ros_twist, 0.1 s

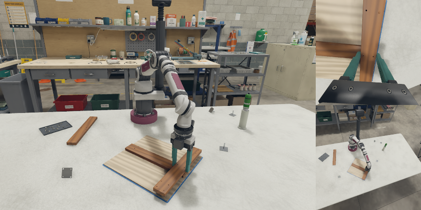R 515 110 797, -1 1 -100, 67 74 0, 46. Camera 1093 -66 1278, -92 13 -36, 13 99 2

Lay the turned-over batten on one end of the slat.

twist: {linear: {x: -0.008, y: 0.004, z: -0.020}, angular: {x: 0.00, y: 0.00, z: 0.00}}
gripper: {position: 0.036}
